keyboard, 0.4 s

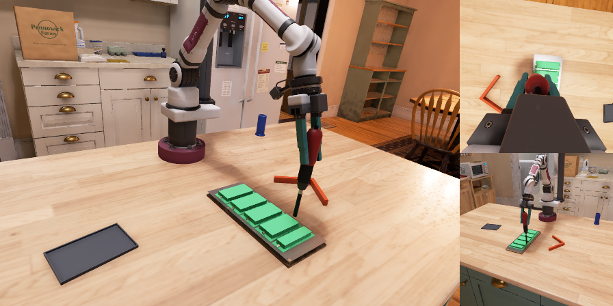R 203 237 575, 20 94 -27, -80 0 -60, 34. Camera 431, 4 39 92, 100 -9 0

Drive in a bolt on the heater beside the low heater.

> d2 f1 s3 x34
